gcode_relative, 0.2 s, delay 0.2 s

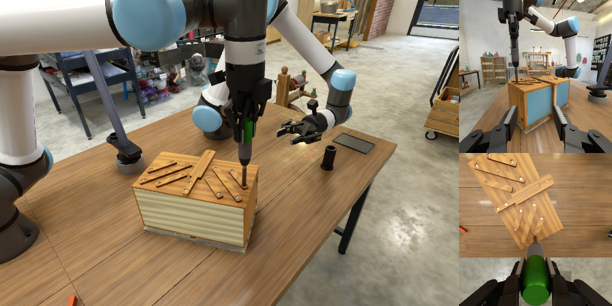R 529 69 338, 1 0 -100, 0 100 0, 31. L 487 327 190, -17 -98 1, -99 17 0, 55. Camera 854 -306 619, -58 58 -57, 72 70 -3

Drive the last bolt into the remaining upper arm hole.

T1 G91 G1 X-0.1 Y1.0 Z-0.7 A0.0 B0.0 C0.0 S21.2
T2 G91 G1 X0.0 Y0.0 Z0.0 A0.0 B0.0 C0.0 S55.5
